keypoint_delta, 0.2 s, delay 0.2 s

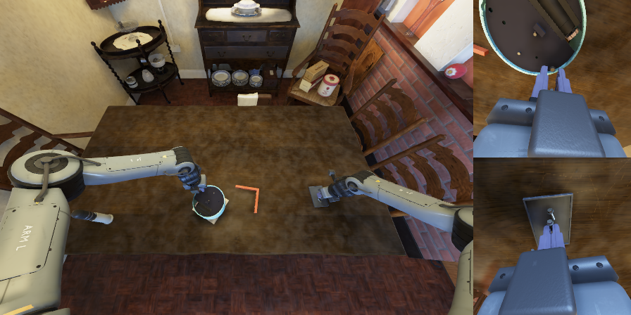R 453 847 222, -4 99 10, -98 -2 -17, 4. L -182 761 231, 0 100 0, -100 0 -9, 18. Base. Head 0 62. Camera 879, 0 88 47, 100 0 0

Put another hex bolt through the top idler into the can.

R459482492452498494461490506 L508458498488501502512501497
